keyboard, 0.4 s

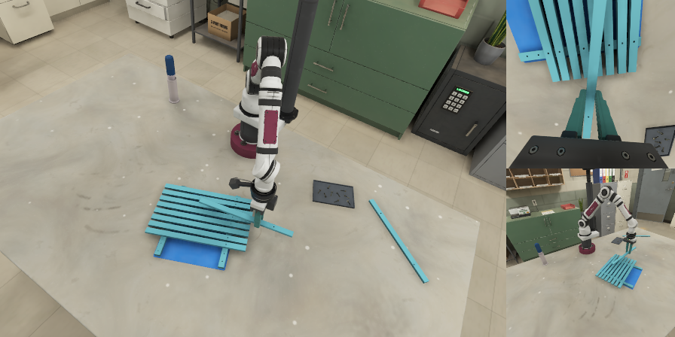R 91 835 515, 3 100 0, 37 -1 93, 17. Camera 902, 7 75 65, 100 -9 0

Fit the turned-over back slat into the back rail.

> a76 r1 s47 q5 l1 x16
